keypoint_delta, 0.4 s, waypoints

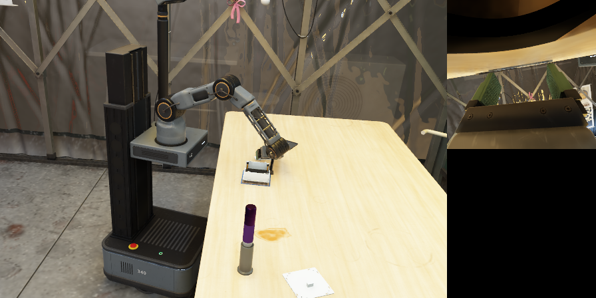R 248 826 1778, -13 57 81, -99 0 -15, 84. Base. Camera 1613, 2 41 91, 100 -5 0

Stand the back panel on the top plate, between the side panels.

R500508500 B500500500
